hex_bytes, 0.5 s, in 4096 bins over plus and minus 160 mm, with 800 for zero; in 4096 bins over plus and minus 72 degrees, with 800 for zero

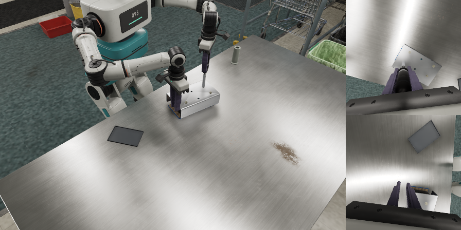R 22 831 898, 0 100 0, -51 0 86, 20. L 172 792 1142, 1 100 0, -35 0 -93, 30. Base. Camera 1745, 1 70 71, 100 -1 0

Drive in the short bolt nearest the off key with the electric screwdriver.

800800800800800800D778028018028017FF5FEE3B800800800
